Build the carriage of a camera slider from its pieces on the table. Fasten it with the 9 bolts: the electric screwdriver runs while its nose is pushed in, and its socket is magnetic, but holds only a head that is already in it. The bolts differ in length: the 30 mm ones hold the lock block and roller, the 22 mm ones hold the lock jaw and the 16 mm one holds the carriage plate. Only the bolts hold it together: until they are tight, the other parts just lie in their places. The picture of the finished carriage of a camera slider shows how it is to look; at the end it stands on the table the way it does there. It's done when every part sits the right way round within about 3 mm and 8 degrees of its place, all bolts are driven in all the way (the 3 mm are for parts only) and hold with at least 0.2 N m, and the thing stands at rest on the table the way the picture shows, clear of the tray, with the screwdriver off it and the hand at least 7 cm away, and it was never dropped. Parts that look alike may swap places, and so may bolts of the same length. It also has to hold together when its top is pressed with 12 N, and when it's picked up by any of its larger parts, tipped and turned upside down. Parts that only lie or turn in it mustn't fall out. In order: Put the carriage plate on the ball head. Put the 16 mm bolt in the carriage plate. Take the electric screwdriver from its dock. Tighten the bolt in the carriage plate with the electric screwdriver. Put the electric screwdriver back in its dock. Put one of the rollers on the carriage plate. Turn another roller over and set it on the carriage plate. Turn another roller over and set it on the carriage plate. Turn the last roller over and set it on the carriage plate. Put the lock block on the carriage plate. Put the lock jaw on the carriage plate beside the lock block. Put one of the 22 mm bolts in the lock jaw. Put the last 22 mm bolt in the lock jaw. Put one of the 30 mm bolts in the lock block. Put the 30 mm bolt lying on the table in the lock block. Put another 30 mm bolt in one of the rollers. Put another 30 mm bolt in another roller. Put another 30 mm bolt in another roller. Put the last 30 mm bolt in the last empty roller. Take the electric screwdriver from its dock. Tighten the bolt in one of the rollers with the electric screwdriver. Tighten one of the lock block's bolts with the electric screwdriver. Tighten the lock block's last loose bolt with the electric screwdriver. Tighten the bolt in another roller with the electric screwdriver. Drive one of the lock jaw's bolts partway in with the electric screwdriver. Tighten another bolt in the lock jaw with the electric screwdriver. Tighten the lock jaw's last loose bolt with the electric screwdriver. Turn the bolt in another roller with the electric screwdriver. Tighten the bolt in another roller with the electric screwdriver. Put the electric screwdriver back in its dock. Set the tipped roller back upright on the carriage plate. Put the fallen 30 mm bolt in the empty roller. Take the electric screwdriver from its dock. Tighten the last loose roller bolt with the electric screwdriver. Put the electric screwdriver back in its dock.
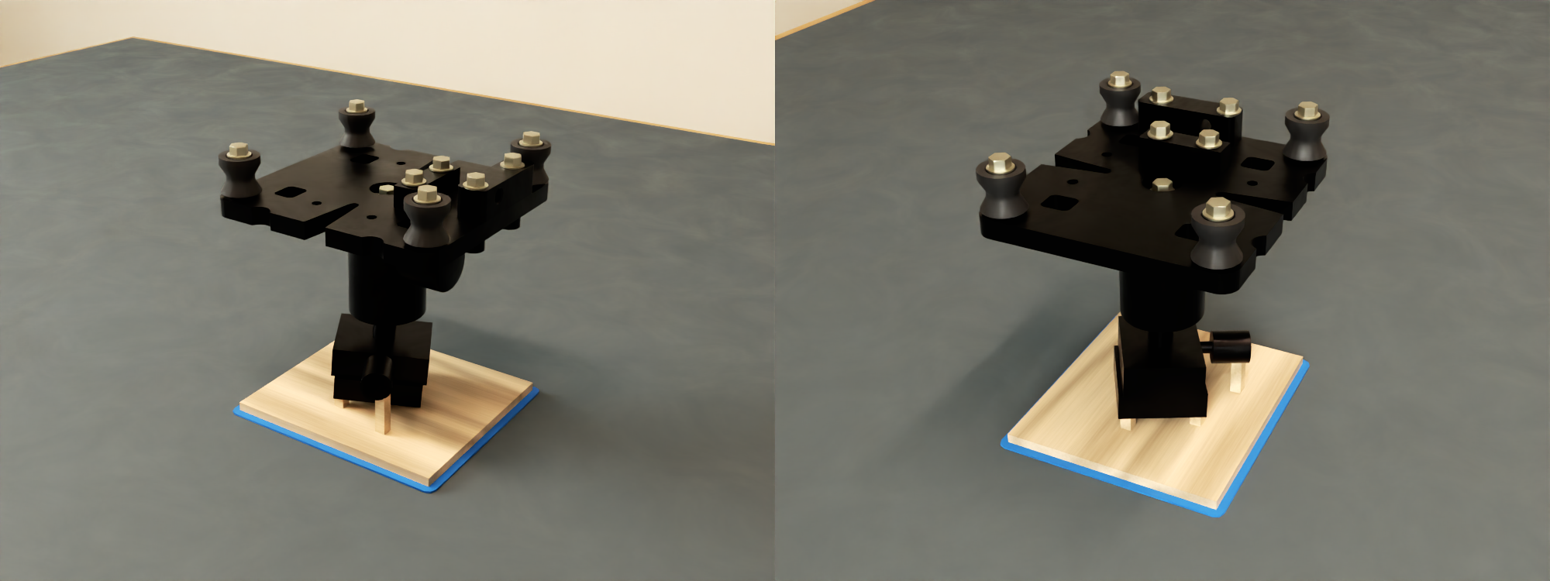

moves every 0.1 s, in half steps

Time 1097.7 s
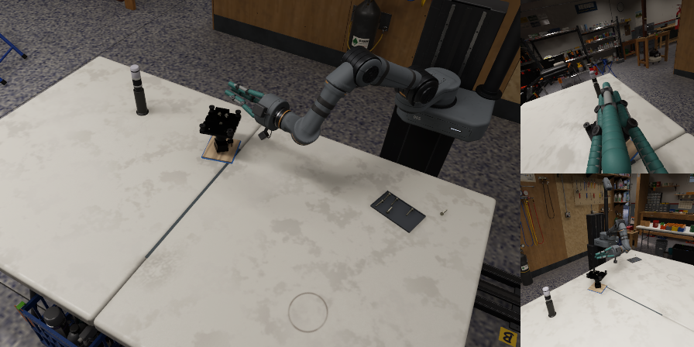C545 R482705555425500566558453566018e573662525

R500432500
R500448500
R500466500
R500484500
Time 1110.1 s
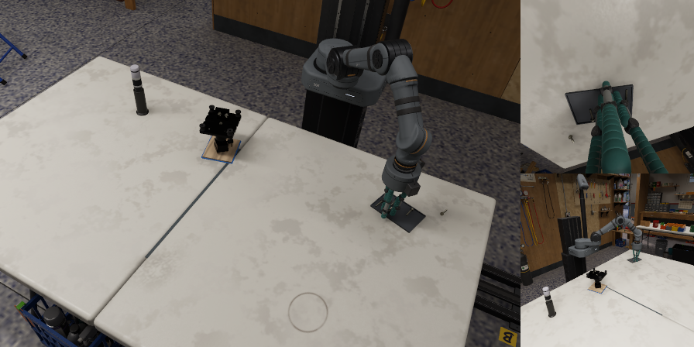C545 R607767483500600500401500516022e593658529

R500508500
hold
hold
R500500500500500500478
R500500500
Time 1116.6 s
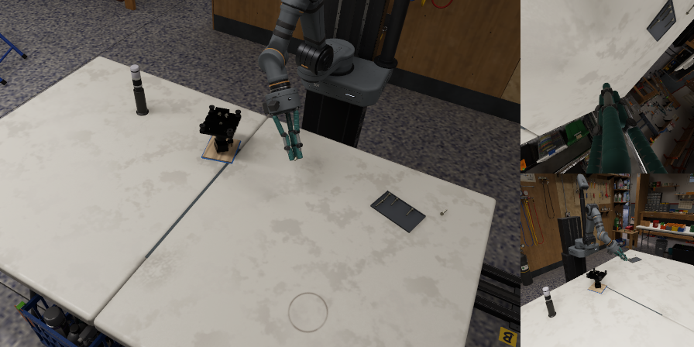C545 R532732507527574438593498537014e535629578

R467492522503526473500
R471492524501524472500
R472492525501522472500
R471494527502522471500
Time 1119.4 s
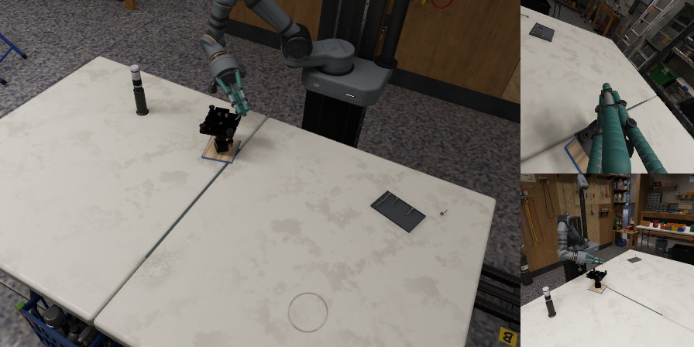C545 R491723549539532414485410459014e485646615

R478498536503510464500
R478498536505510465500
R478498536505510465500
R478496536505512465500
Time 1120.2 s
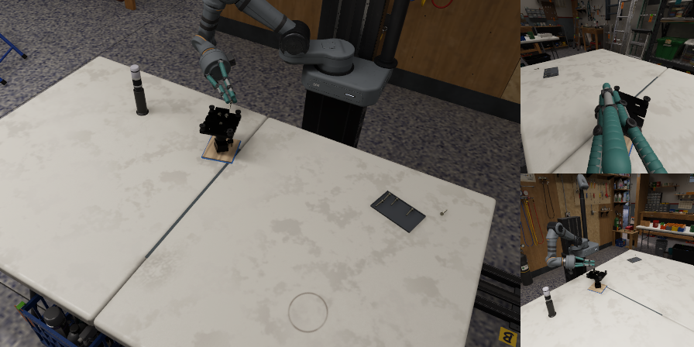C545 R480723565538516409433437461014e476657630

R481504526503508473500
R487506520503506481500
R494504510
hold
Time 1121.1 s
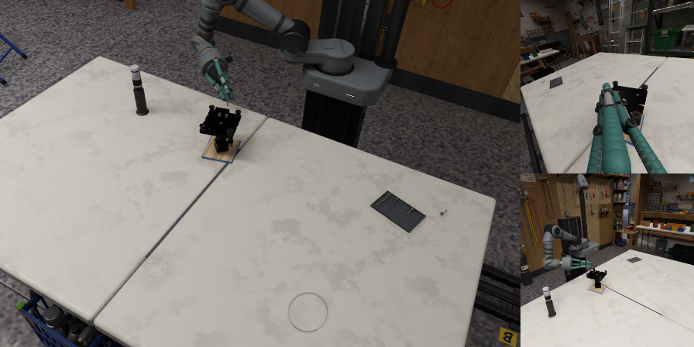C545 R478724569536513407423448463014e474660634

R499520497
R498512499
R500502500501500498500
hold
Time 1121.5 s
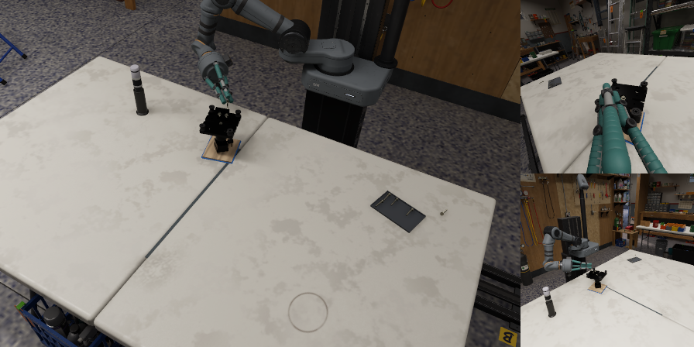C545 R477726569535511407422449464014e472663634

R500500500500500500500
hold
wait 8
R500502500
R500504500501500498500
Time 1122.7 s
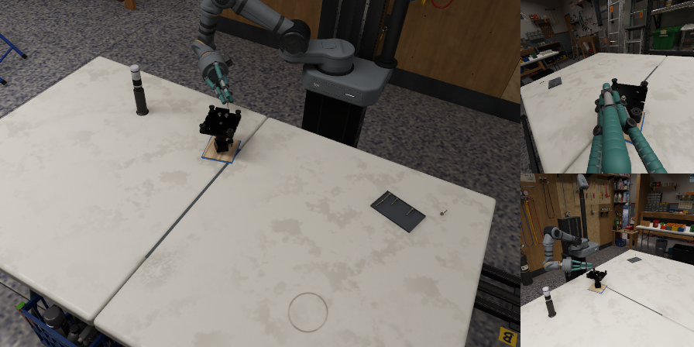C545 R477727569535511407422449464014e472663635

R500506500
hold
R500504500
hold
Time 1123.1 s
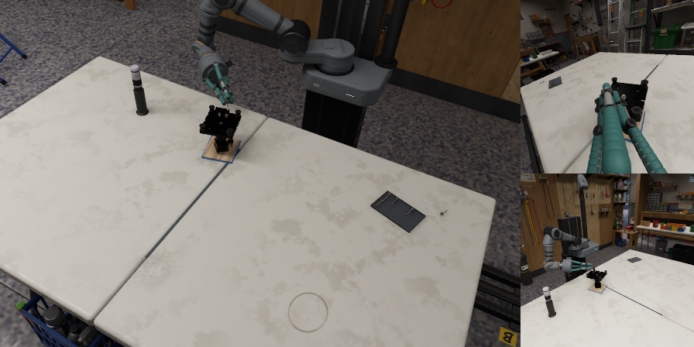C545 R477728569535512407422449464014e472664635

R500502500
R500502500
hold
R500502500
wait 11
R498502499
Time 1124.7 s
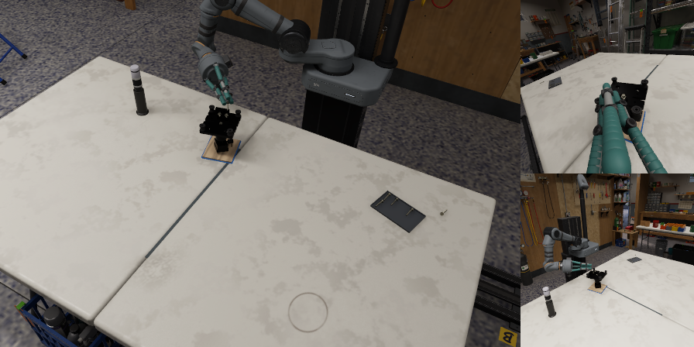C545 R477728569535511407422449464014e472665635

hold
hold
R500502500
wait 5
Re506504490
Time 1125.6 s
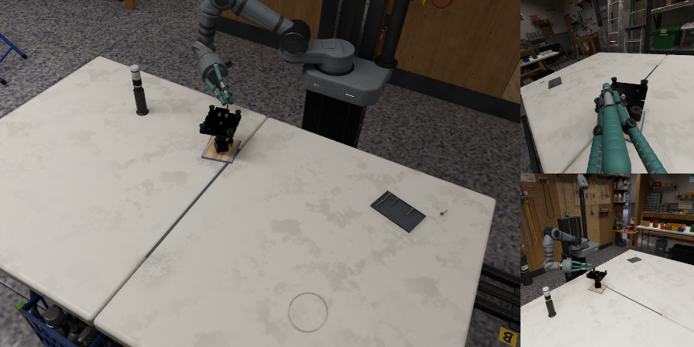C545 R477728569535511407422449464014e472665635

hold
R501502498
hold
hold
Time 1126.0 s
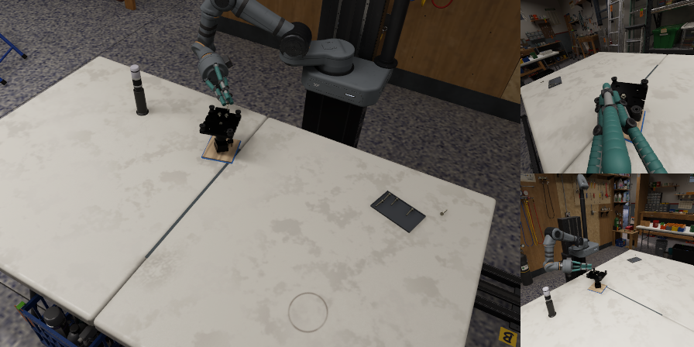C545 R477728569535512407422449464014e472665633

hold
hold
hold
hold
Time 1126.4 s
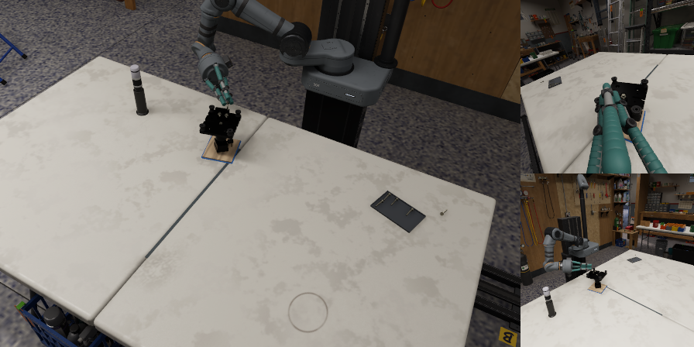C545 R477728569535512407422449464014e472665633

hold
hold
hold
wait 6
R500502500
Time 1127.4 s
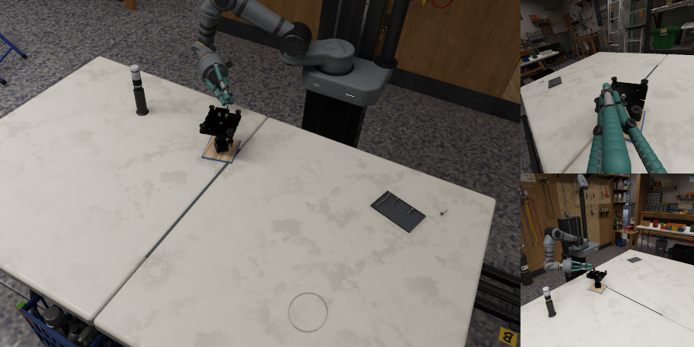C545 R477728569535512407422449464014e472665633

hold
R500502500
R500502500
R500502500
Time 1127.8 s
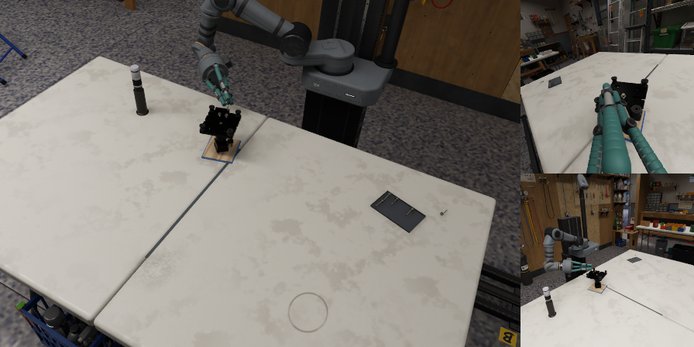C545 R477729569535512407422449464014e472665633

R500502500
hold
hold
hold
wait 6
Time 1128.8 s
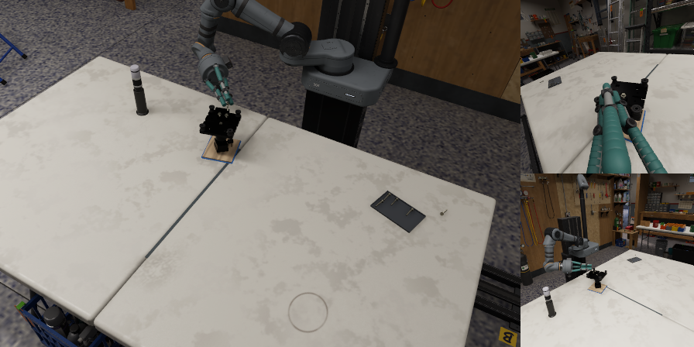C545 R477729569535512407422449464014e472665633

hold
hold
hold
hold
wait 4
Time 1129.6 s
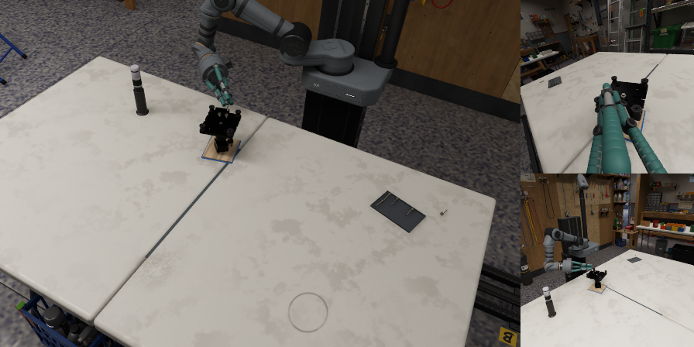C545 R477729569535512407422449464014e472665633

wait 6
R500504500
R500506500
R500508500
R500510500
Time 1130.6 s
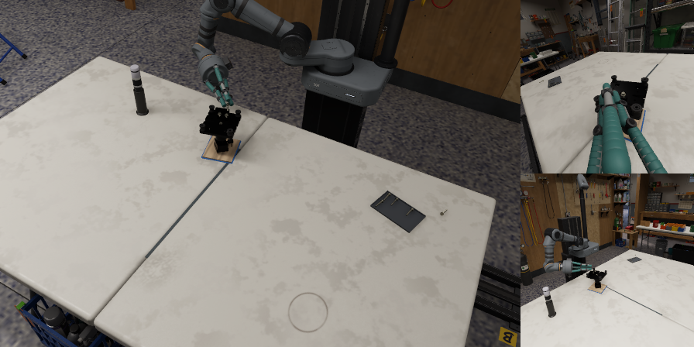C545 R477730569535512407422449464014e472666633

R498510499
R498510499
R498510499
R499510502
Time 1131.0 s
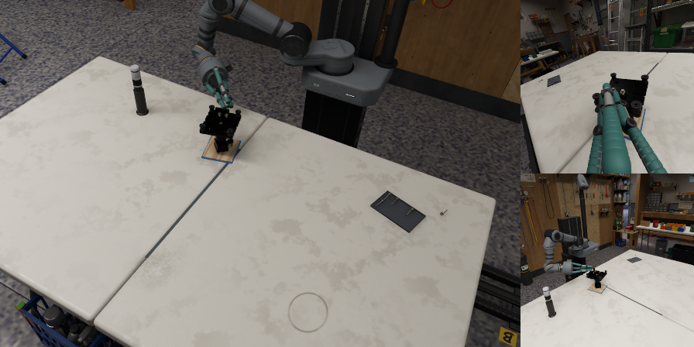C545 R477732569535512407422449464014e471668633

R499506502
hold
hold
hold
hold
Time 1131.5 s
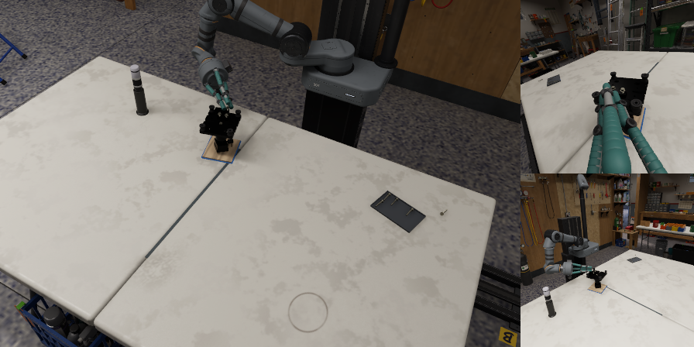C545 R477733569535512407422449464014e470669634

R498500499500500500514
R498498499500500500513
R500496500
hold
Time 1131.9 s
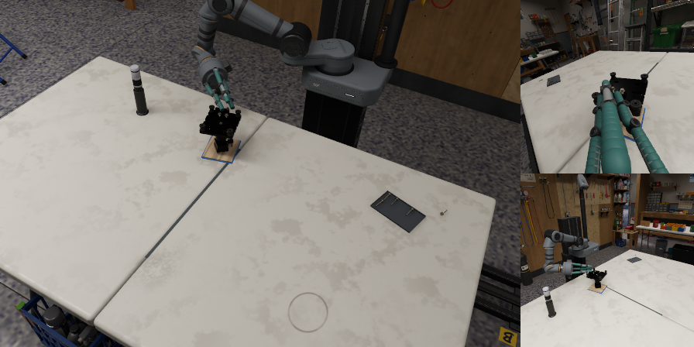C545 R477732569535512407422449464027e471669633

hold
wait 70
R500498500
R498492511
R492484524
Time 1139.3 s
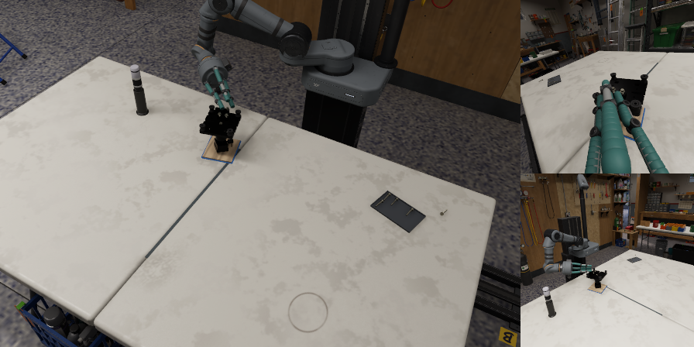C545 R477731570535512407422449464027e471668634

R496476521500498504500
R506470506498496511500
R523476482497492524500
R538486465495488537500
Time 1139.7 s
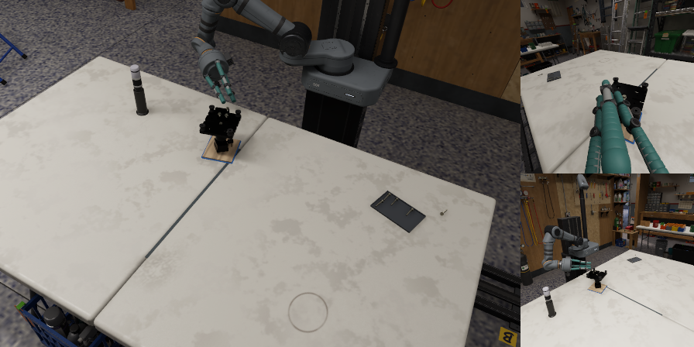C545 R479726570537515408430439462027e474662634

R551490449495484549500
R558490437493482557500
R564490432491480563500
R567490431492480566503
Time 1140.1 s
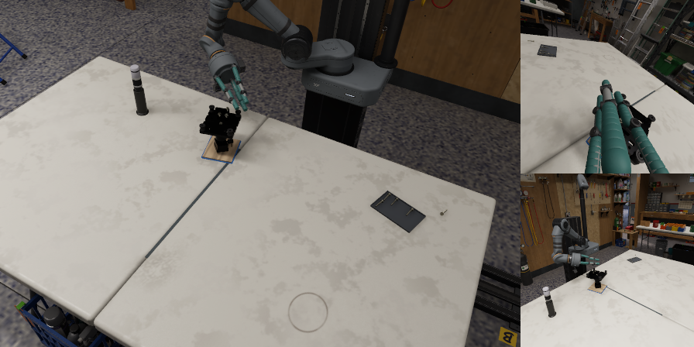C545 R492724556540527412469414459027e482651621

R570488430493480567503
R571488429493480567503
R572490430493476567495
R571492432492472566494
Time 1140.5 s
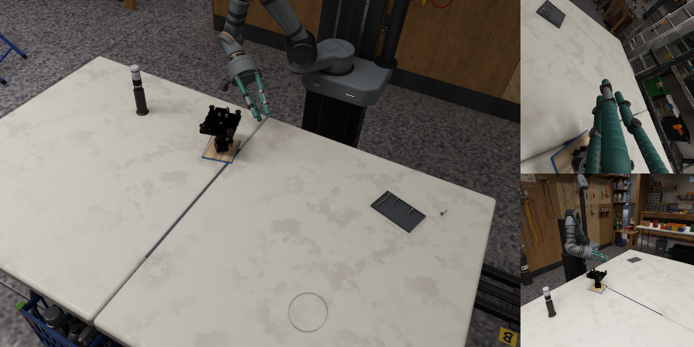C545 R507722541536542417521410463027e500637606

R574494435493470564500e605462431
R576496439494466562500e614470432
R579498441494460562500e617476434
R579500446495458561500e619482438
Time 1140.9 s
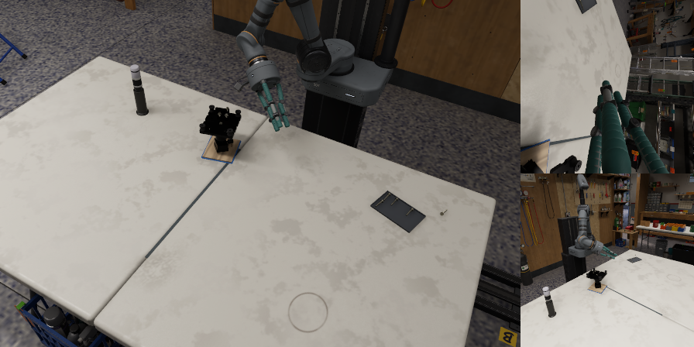C545 R522721530535554423563426477025e524630591

R580500448496456559500e627486445
R585498447496454559500e632488455
R588496447496454559500e636492465
R588498447496454559503
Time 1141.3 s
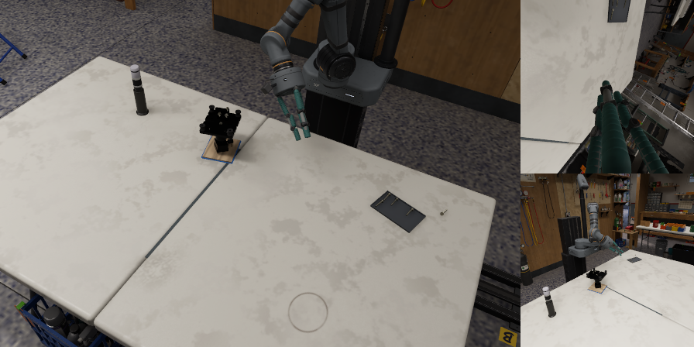C545 R541721517531568434594466510024e552628581

R589500449497452557503e616494488
R587498451496450554503
R590502455499446551496
R589504459499444547500
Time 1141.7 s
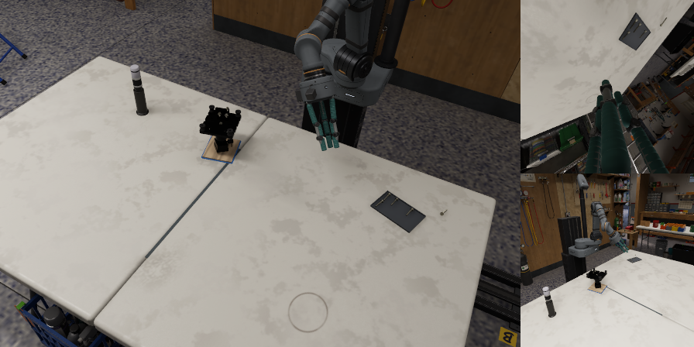C545 R560721506526579444588504547024e573627579

R590510462501440543500
R591512465502438542500
R593512464502438542500
R594512467501438540500
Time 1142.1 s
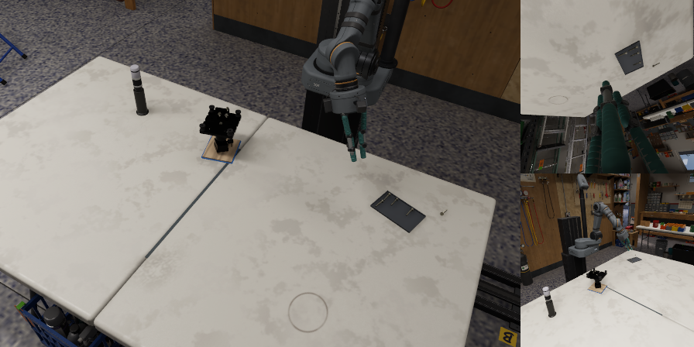C545 R580724498523588457553526581023e582627576

R594514467502438539500
R591516468503438537503
R592522470503438533503
R590530477504438528500
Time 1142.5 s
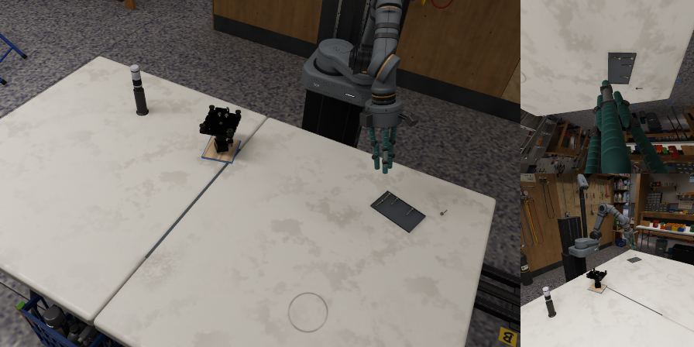C545 R600728492516594469503531595026e591630567

R589538483504440524496
R586546488506440520500
R583550488507440516500
R581554487508442514500
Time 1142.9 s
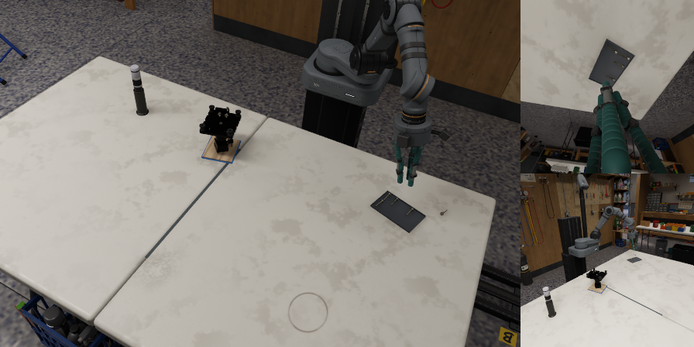C545 R618738489512597481456522587022e600636555

R581554487509444513500
R583552488509442513500
R581552487509442513500
R581552487509444513500
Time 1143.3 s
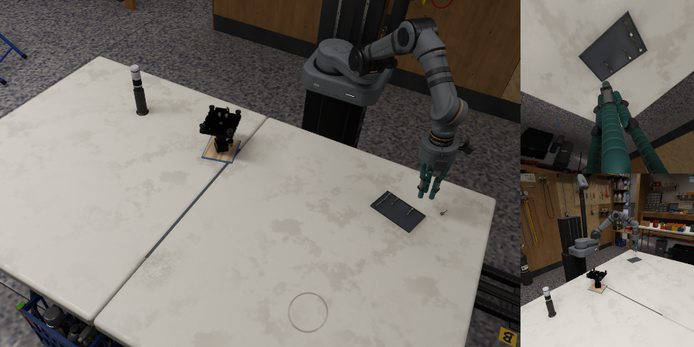C545 R636750486507600494422509562022e611648542

R577550490507448511500
R569546491505452510500
R555538492505462508500
R539532491504474505500
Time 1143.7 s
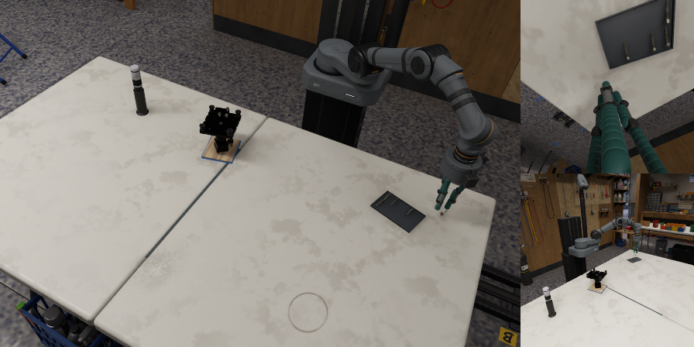C545 R650759484500600500406500534022e623664535

R520530494502486501500
R509528496500494500500
R504518498
hold
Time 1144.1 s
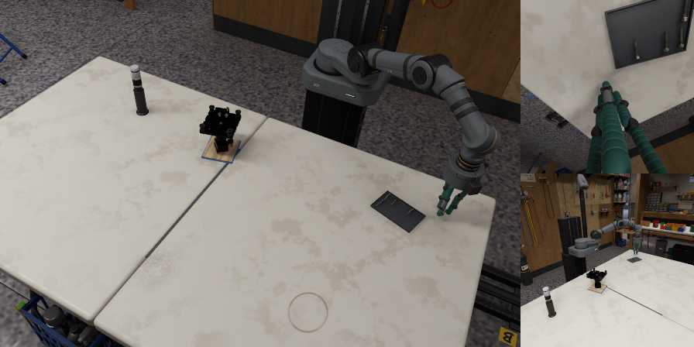C545 R652764484499600501404499529022e626671532

hold
hold
hold
hold
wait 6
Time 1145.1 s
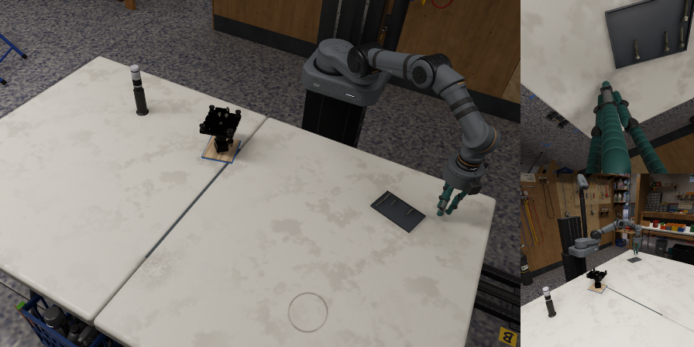C545 R651764484499600501404499529022e626671532

R498510499498500499500
R498520499
R499524497
R501522498
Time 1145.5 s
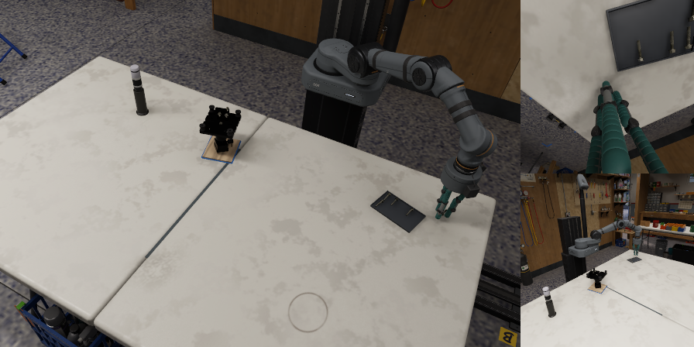C545 R651768483500600500404500529022e626672532

hold
R500504500
hold
R500500500501500498478
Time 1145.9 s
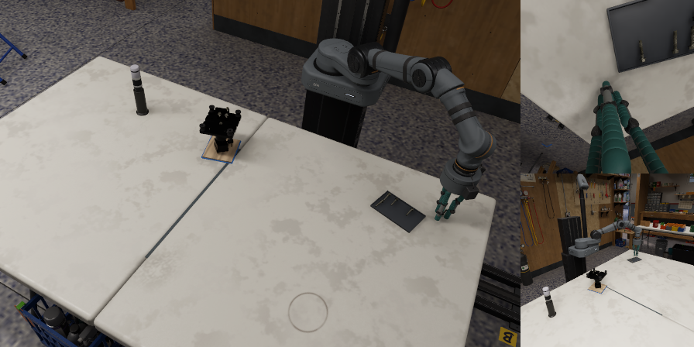C545 R651769483500600500404500529022e626673532

hold
hold
hold
hold
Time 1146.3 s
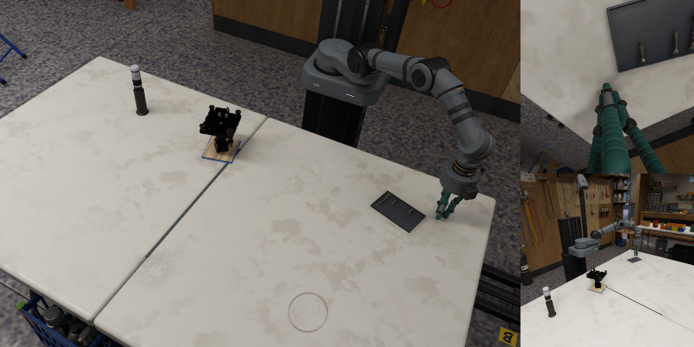C545 R651769483500600500404500529015e625673531

hold
hold
hold
hold
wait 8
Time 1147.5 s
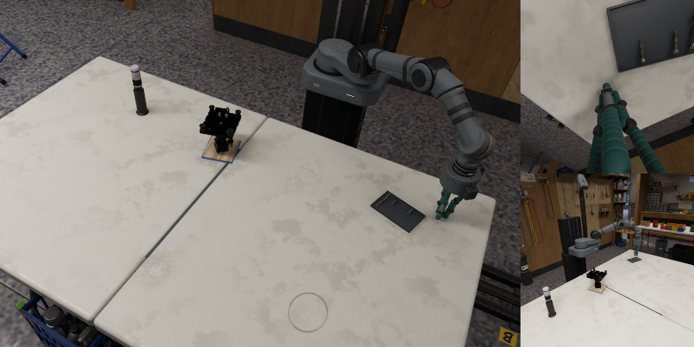C545 R651769483500600500404500529015e625673532

hold
hold
R500494500
R499478502498502499500
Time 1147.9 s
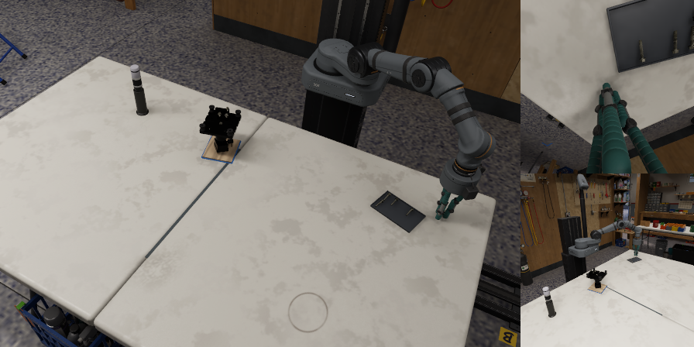C545 R651768483500600500404500529015e625672532

R492468505498508499500
R479470511497518498500
R466478516494528494500
R458480521495534492500
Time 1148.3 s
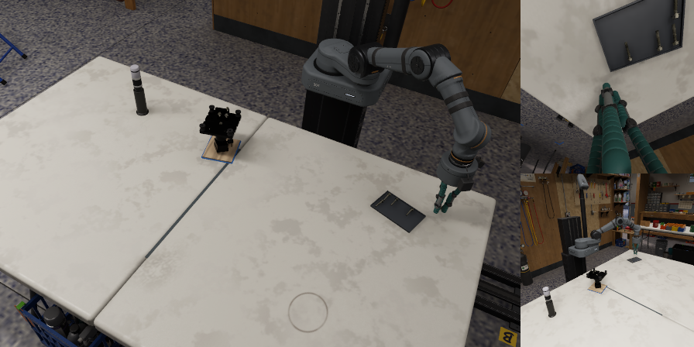C545 R647762485503600497409504541015e622662535

R456480522495536492500
R457482520495536492500
R457482523495534492500e476454534
R457482523494534494500
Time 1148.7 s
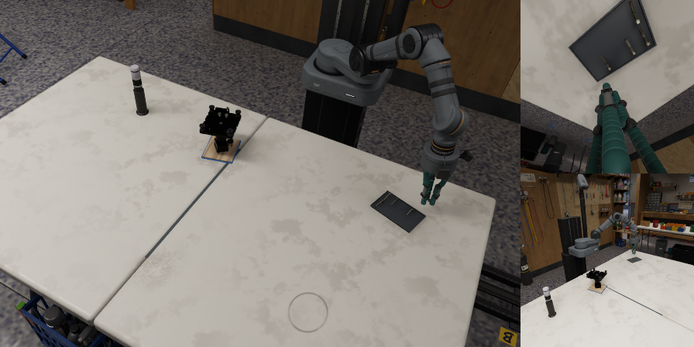C545 R638758490508599491423512563015e615651542

R458482521494536494500
R459484519494536494500
R458484518494536491500
R457482520494534491500
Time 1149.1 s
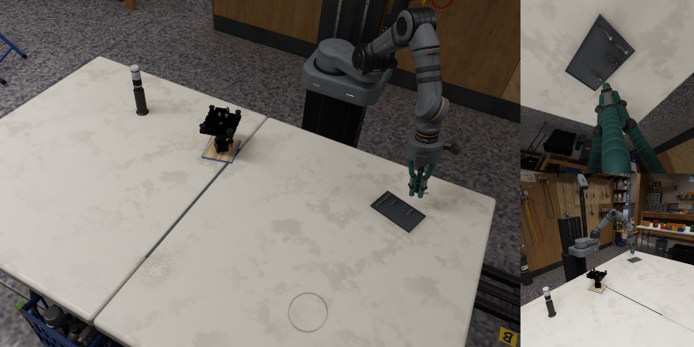C545 R629755494511598483444520580015e610643549

R454480521494534494500
R454480521494536494500
R456482522495536492500
R455482523495534492500
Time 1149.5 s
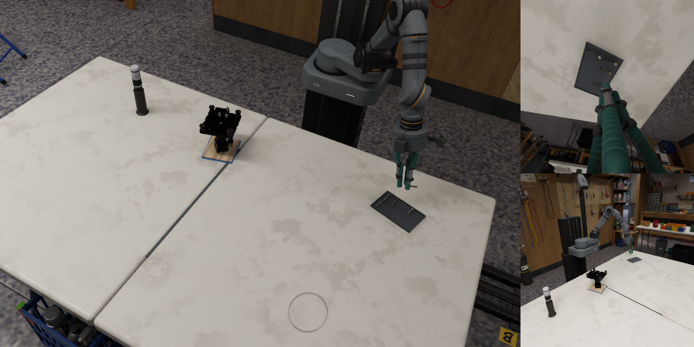C545 R619750499511596475468527591014e605637558

R453484522495534492500
R454484521496536491500
R457484520495536490500
R457486520496534488500
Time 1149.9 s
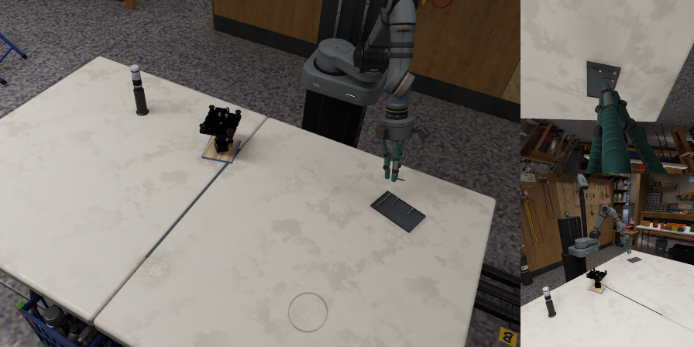C545 R609747503511594468495533594014e600632565

R456486522496532488500
R454486521497532486500
R454488521496534483500e480490532
R457488523497532482500
